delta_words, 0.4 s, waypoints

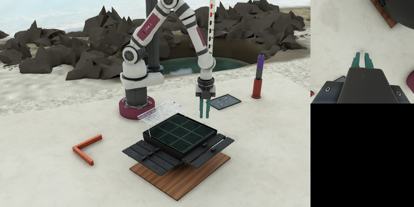R 192 723 1237, 0 100 0, -100 0 9, 14. Camera 773, -1 47 88, 100 3 0

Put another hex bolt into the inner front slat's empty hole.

R right 1 down 29
